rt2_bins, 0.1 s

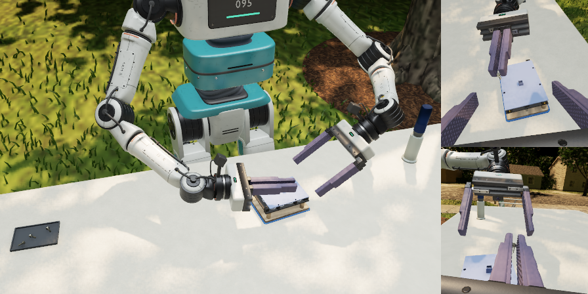R 502 -4 107, 21 97 -9, 97 -22 -8, 8. L 480 63 106, -6 -79 -61, -100 8 0, 128. Base. Camera 1190 -456 831, -75 28 -60, 35 94 0

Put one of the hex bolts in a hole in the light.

0 128 130 123 129 127 128 255 128 128 128 128 128 128 0 128 128 128
